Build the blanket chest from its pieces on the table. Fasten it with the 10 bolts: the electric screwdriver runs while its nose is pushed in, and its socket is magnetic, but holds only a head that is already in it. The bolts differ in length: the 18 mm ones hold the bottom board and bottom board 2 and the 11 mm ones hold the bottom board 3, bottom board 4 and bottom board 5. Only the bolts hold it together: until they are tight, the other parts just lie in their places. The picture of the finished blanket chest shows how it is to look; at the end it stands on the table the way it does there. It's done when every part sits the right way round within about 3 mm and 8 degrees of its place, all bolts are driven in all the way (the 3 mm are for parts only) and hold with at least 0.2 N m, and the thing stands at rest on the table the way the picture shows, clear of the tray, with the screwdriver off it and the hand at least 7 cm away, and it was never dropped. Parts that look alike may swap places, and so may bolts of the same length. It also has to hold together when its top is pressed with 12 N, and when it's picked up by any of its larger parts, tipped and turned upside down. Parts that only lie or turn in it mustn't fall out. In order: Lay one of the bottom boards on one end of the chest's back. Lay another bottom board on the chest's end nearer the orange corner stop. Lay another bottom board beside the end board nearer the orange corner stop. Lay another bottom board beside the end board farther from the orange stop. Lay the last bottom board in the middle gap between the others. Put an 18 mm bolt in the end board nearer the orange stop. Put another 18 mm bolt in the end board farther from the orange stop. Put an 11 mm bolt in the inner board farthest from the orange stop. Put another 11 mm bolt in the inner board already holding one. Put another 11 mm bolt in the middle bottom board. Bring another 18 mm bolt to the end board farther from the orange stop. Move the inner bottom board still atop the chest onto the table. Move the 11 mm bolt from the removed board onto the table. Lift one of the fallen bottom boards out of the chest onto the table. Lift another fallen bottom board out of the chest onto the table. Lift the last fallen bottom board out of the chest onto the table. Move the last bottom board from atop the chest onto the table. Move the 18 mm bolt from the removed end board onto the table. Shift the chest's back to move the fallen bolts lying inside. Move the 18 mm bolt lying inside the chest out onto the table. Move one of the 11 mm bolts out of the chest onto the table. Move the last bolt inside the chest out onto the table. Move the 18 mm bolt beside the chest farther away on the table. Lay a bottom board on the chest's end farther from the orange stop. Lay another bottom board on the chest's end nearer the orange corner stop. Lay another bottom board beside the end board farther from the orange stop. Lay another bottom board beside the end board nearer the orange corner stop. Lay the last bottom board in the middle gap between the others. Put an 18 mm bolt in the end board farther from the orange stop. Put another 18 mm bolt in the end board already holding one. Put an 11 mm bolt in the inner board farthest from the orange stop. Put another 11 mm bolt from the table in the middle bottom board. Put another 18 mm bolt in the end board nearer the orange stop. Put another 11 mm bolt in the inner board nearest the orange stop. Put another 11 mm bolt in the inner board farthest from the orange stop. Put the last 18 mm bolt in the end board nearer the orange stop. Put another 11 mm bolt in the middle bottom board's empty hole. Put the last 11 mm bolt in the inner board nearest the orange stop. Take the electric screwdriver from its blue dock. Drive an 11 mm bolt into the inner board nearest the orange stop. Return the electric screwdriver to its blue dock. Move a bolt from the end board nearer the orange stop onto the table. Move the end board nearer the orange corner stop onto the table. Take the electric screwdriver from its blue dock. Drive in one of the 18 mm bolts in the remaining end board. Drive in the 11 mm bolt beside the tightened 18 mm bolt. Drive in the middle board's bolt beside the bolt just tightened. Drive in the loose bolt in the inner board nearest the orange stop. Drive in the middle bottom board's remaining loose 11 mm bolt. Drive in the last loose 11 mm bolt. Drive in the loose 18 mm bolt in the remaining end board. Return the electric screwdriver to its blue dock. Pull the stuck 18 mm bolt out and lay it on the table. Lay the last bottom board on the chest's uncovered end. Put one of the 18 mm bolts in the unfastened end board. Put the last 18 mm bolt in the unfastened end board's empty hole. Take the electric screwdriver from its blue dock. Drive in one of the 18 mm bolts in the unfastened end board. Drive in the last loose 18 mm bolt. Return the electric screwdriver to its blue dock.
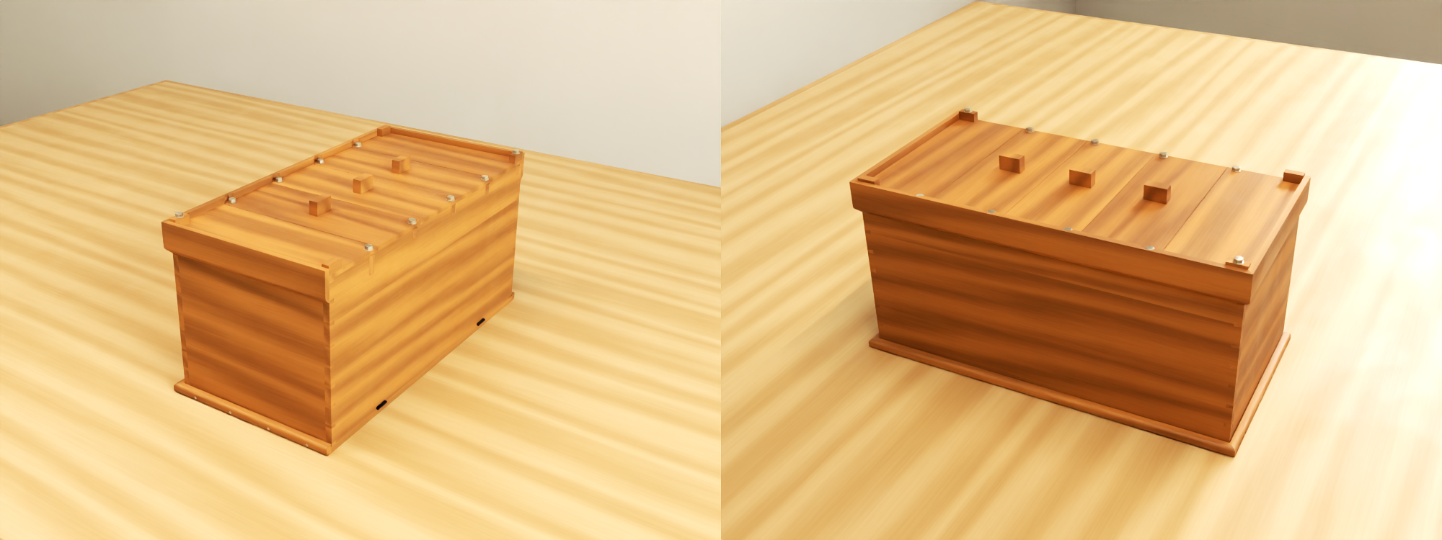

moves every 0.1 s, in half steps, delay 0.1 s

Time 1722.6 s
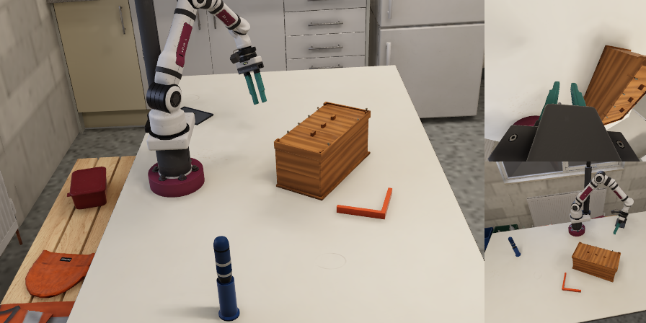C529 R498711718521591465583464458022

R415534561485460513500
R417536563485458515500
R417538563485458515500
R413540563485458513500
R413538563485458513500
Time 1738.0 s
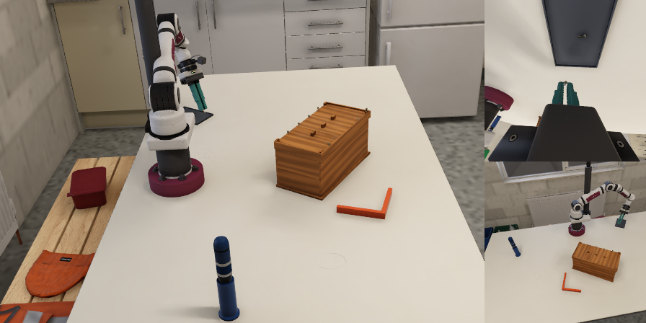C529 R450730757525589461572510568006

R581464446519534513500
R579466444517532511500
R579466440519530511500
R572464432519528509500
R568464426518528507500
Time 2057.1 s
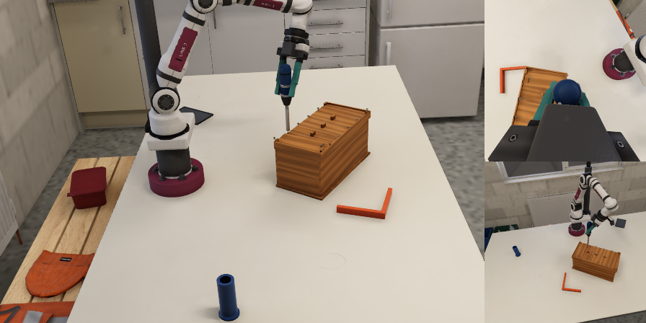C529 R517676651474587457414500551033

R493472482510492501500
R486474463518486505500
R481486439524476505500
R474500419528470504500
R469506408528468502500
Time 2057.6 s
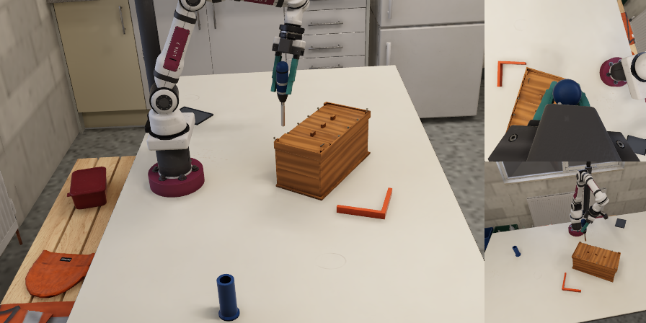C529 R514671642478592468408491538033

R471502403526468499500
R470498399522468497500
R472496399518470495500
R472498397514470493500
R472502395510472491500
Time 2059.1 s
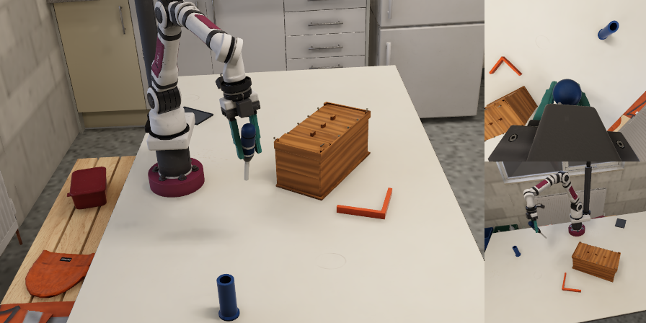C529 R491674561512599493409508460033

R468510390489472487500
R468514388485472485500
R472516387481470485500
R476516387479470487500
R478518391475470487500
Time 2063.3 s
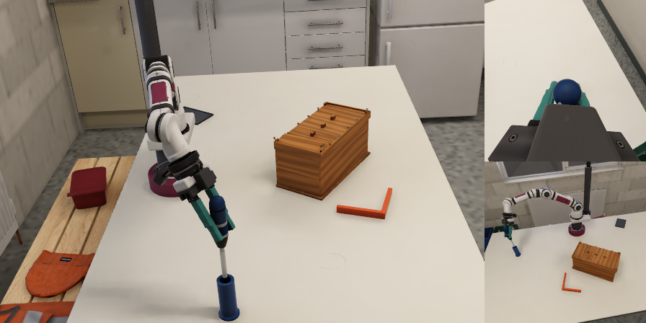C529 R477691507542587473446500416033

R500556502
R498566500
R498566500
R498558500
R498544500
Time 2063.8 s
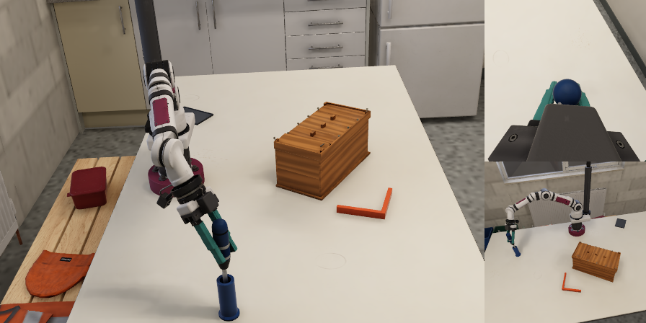C529 R478705507542587473446500416033

R498536500
R498522500
R500514500
R500506500
hold
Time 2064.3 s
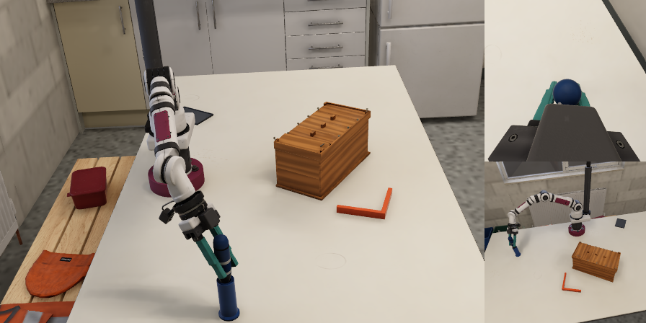C529 R477714507542587473445500416033

hold
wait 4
R498500502500500500527
hold
hold
hold
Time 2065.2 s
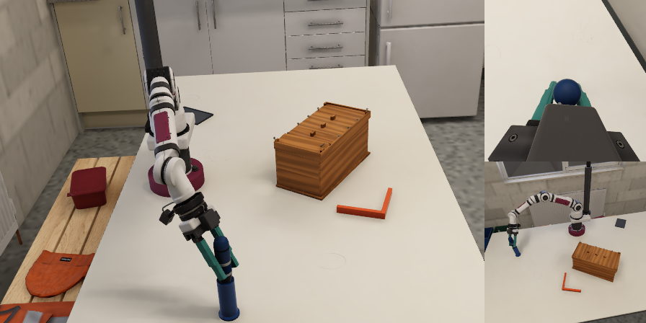C529 R477714507542586472445500416043

hold
hold
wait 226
R498496502
R494486504
R486468509
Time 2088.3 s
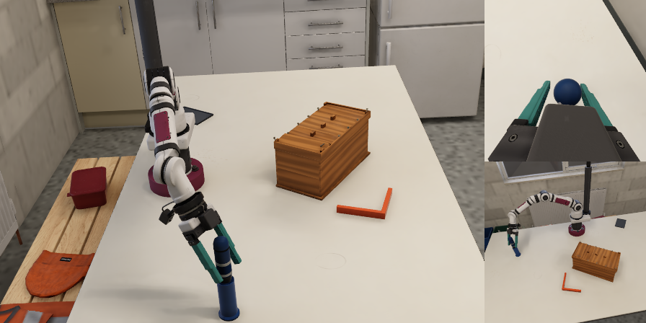C529 R477714507542587473445500416060

R475444515
R469424524502500500460
R470410530506502498500
R482402533510506493500
R500400536514510491500
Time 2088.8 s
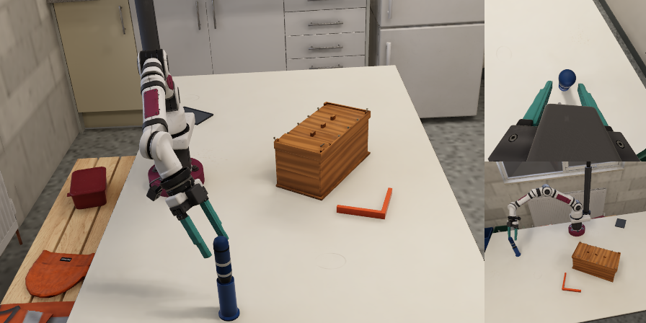C529 R471698512542587473445501417045

R514400537517512489500
R526400541523514487500
R537404550527516484500
R543410562529518484500
R548422571533520484500
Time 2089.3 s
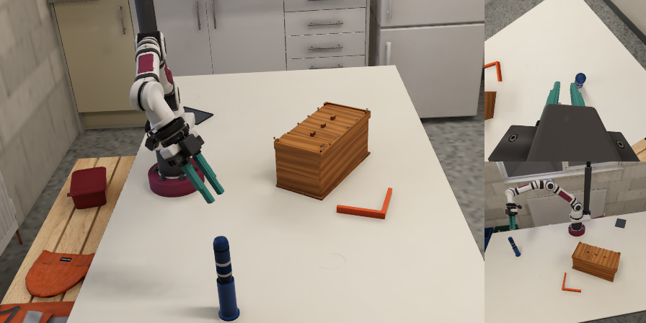C529 R475672522548586481436520426020

R552438579535522486500
R557456589537522488500
R561474597540520490500
R566488601542520492500
R566502603542520494500
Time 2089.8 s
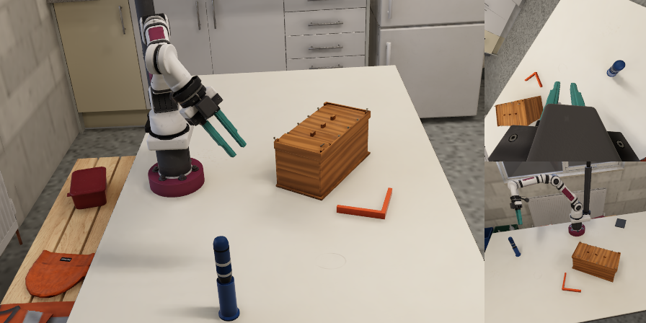C529 R488658543555583496427546449020

R564514601540518496500
R561524597540516498500
R559530593538516500500
R561534593538516502500
R561540593538516504500
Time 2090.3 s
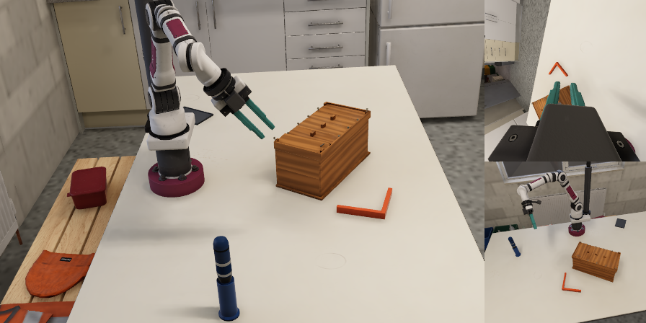C529 R504662568559580514423560481020

R559546591536516506500
R553552589536516508500
R549554585537514510500
R549556585537514512500
R553558591537514514500
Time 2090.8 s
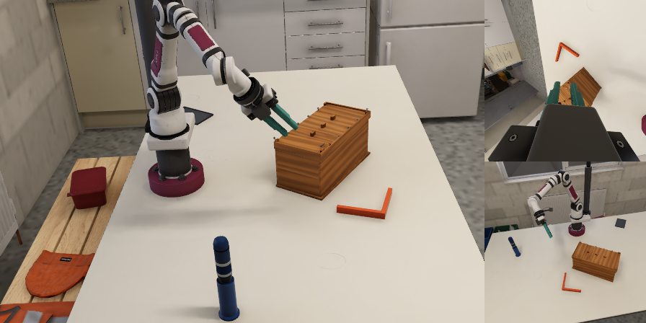C529 R519674591557576530418556511020

R555558595537516516500
R553556591539516520500
R551554587541518524500
R547550586544518528500
R540544576540516528500
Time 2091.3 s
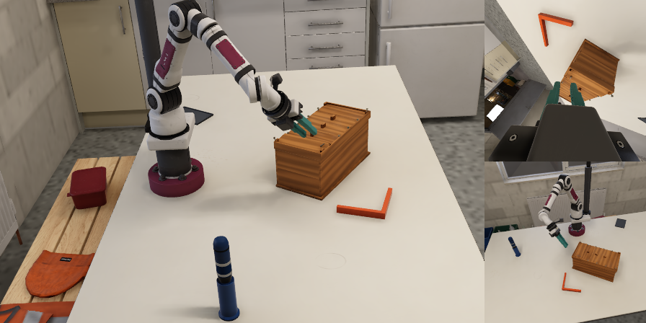C529 R533688614550572548414534539020

R533538562536514528500
R524534543527512523500
R513532525517508515500
R505526512508504508500
R500518504
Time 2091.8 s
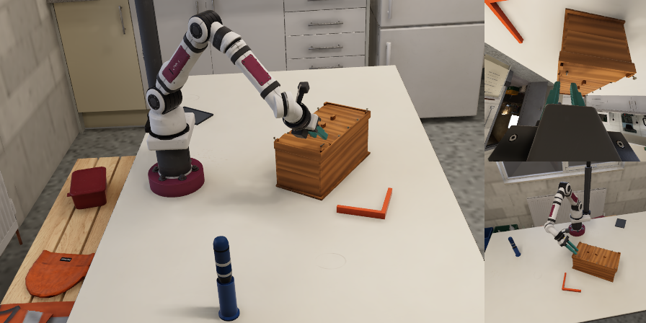C529 R540699629540567562416501554020

R498512500
R500506500
R500502500
hold
hold
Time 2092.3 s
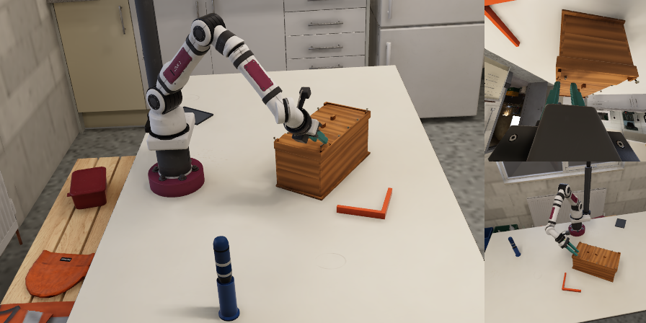C529 R540701629540567562416501554020

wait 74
R500500500502500500490
R502502502
R502504504500500500500
R502506506
R502510506500502500500
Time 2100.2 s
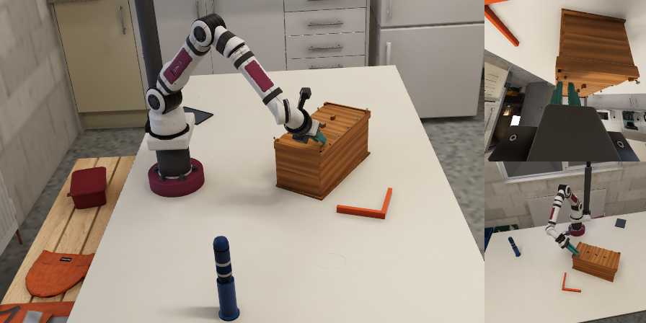C529 R540702629540567563416500554010

R504512506
R504514504
R502512504
R500510502
R500506502
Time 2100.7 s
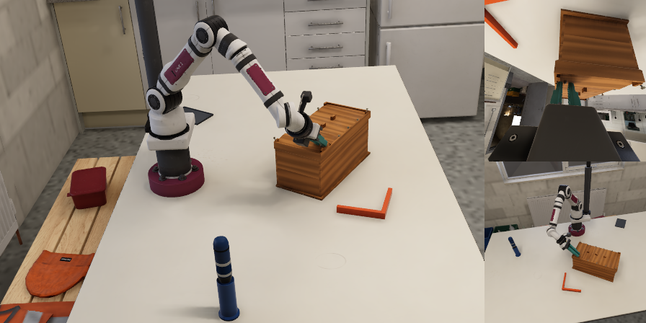C529 R541705631541567562416500555010

R500504500
hold
hold
R500500500500500502490
hold
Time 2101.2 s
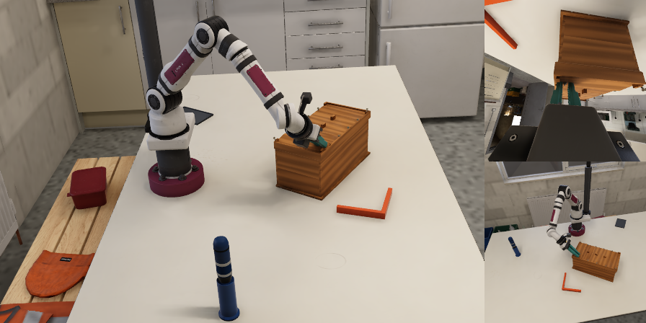C529 R541705631541567562416500555010

hold
hold
hold
hold
hold
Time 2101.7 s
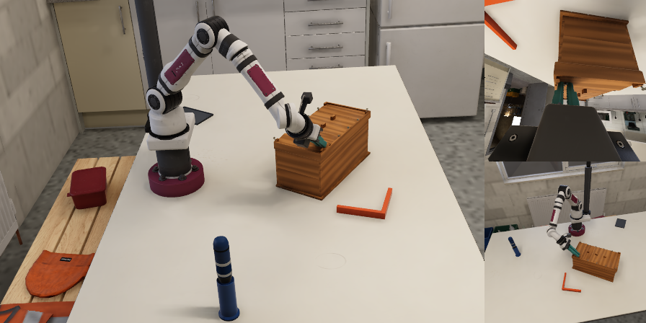C529 R541705631540567562416499555006

hold
hold
hold
hold
hold
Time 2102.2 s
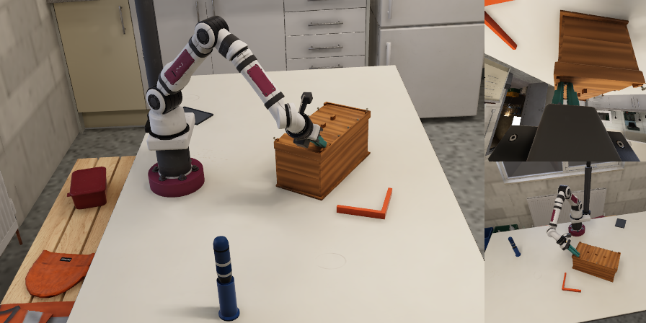C529 R541705631540567562416499555006

hold
hold
hold
hold
R500498502
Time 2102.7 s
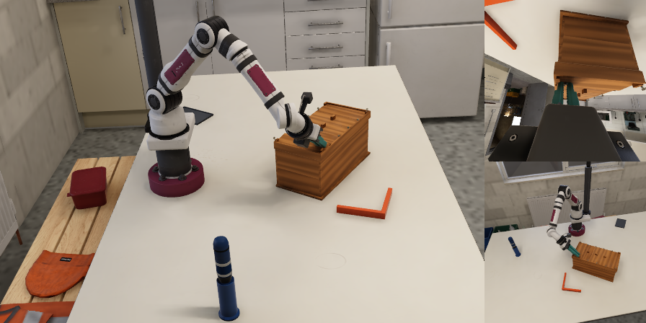C529 R541705631540567562416500555006

R500492500
R500484500
R502478500
R502474500
R500476498
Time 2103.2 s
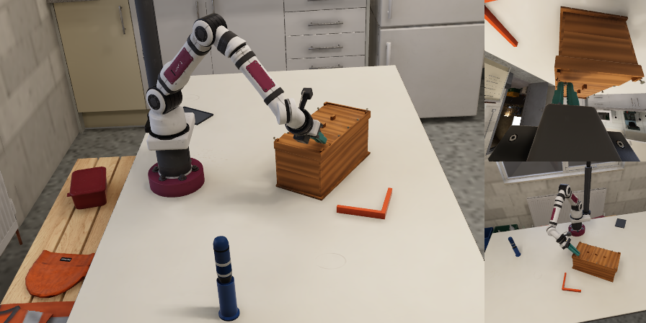C529 R541702631540567562416500555006

R500480496
R500486498
hold
R500498500
hold
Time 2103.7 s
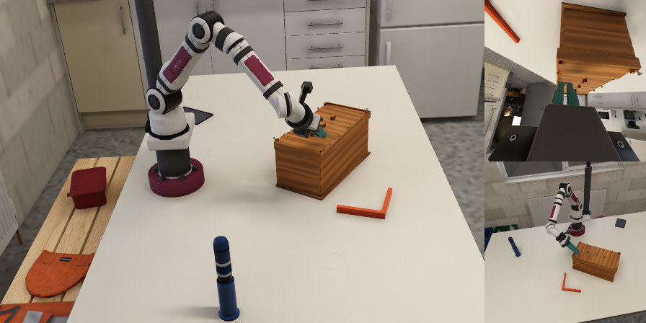C529 R541698630540567562416499555006

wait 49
R504498494500502500500
R507494484498506500500
R516496463498512500500
R523504445498516498500
R530520428496518498500
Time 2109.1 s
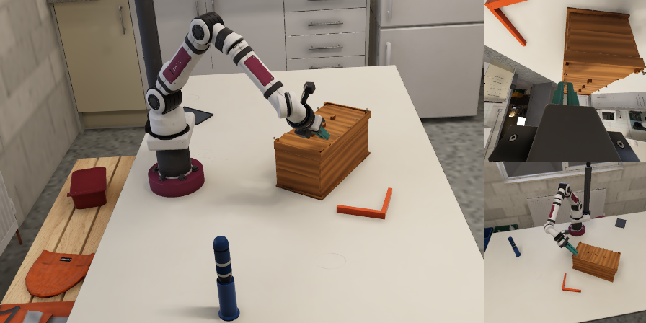C529 R544697625544567560419500559006

R538536420496520500500
R539552416496520500500
R538564418496520498500
R537570416496520498500
R539574414494518498500
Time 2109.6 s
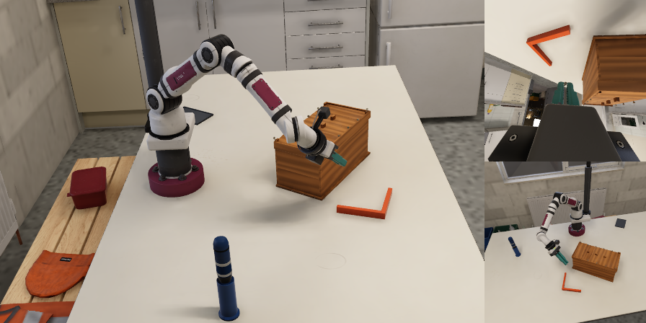C529 R553709605552568551429501571006

R537580416494518498500
R536584418494518498500
R532584424496520498500
R526582430496520498500
R519574447496516498500
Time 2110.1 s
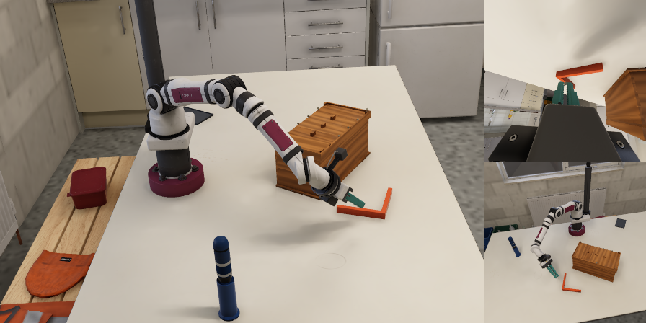C529 R562730584559570542440502580006

R512560465496512500500
R507542482
R503526490498506498500
R502516496
R500510498
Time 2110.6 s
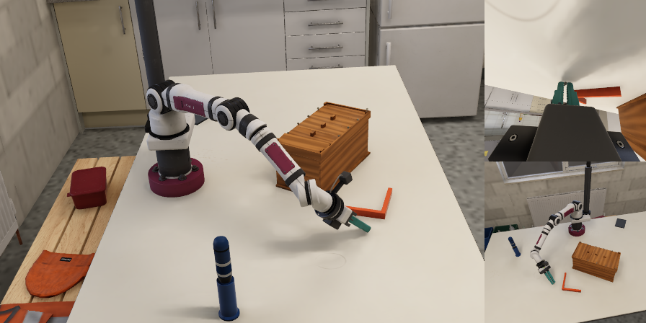C529 R564742578562570536447504584006

R500506500
hold
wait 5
R500502500500500502509
hold
R500502500500500500515
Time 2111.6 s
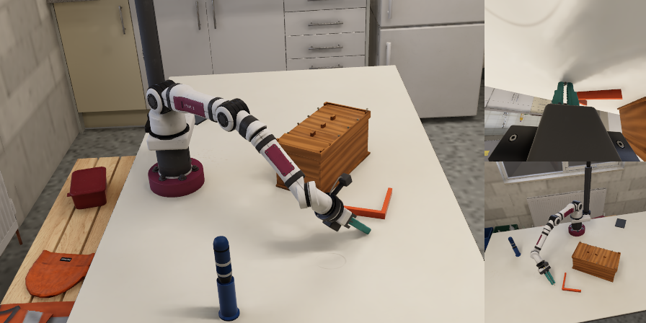C529 R564743578562570535447504585006

R498502500500500500508
R498502502
hold
hold
hold
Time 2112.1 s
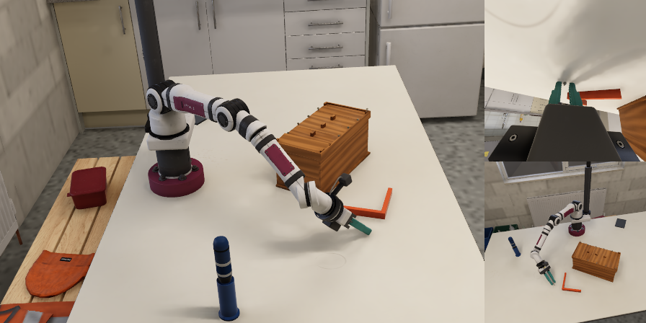C529 R564743578562570536447504584015

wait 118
R502498500
R502494500
R498482502496494500506
R492468508490488499500
R485456517482480499500
R475448527474468499500
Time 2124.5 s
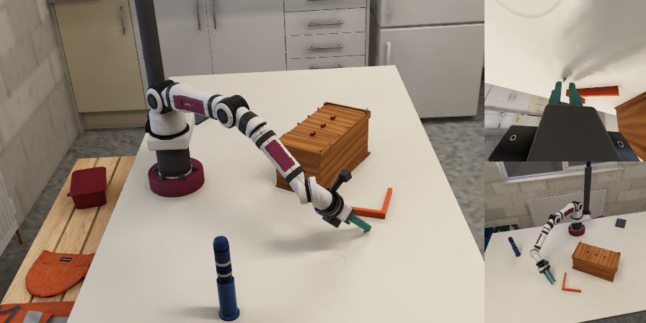C529 R563739578560571536443507582016

R468442538468458500500
R463436548466454502500
R457434554466450502500
R451434559466448502500
R447434563466446502500
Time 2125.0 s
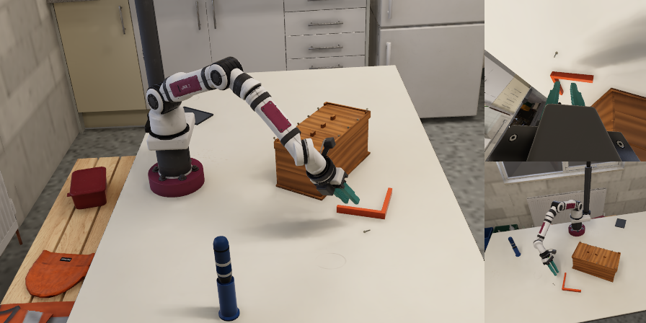C529 R555724589549581533420527553020

R444434569468444502500
R444436569470444504500
R444438567472444504500
R444440567474444505500
R444442567474444505500
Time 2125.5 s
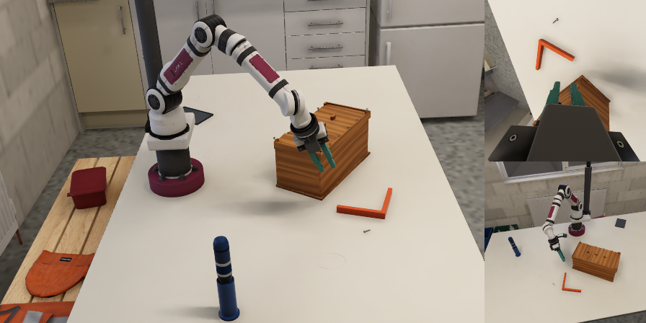C529 R540708605535590527407536502020

R444446569474442505500
R444454571476442505500
R446462571478442507500
R448466569478442509500
R449472565480440509500
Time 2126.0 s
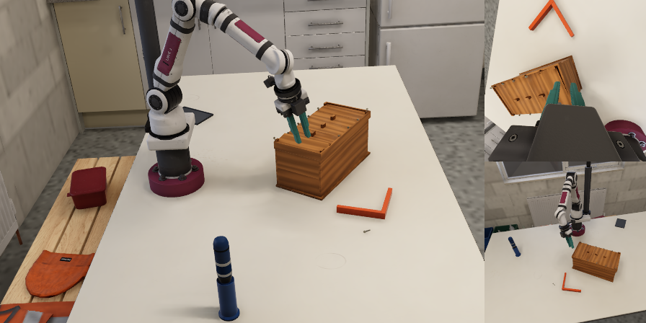C529 R526695623520596518418527449020

R451482559480440509500
R455494551482442509500
R459504548483442511500
R464516540485444511500
R472526532488452509500
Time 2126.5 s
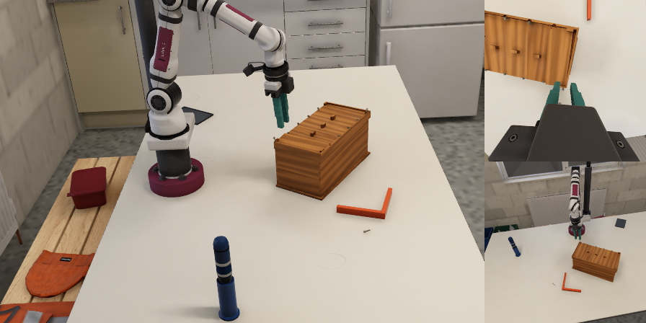C529 R513691637507600507454509411020

R477532521492464508500
R483534511494476506500
R488530505
R492520502500496500500
R494512502
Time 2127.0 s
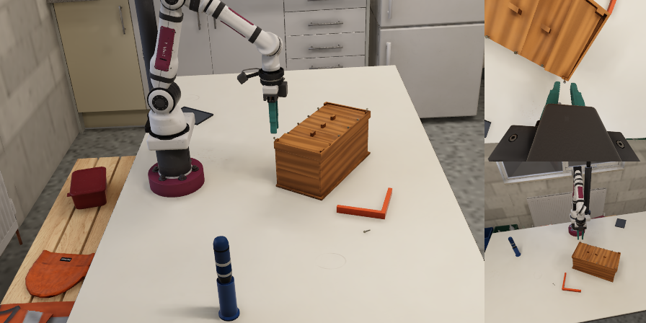C529 R508700642500600500481500402020

R498504502500500500500
hold
R500500500
hold
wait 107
R500500500500498502491
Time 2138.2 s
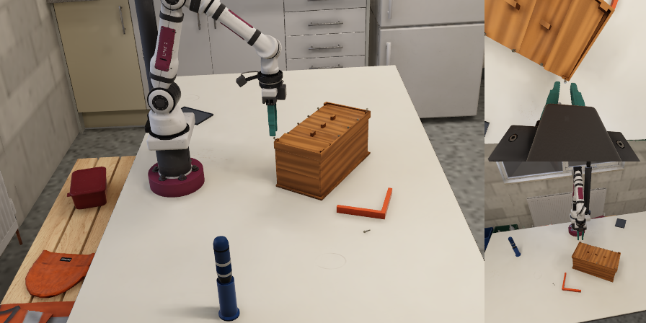C529 R507701642500600500482500402020

R498502500500496504500
R494506500500492508500
R492510500501488514500
R494512500503486516500
R496514500503488514500
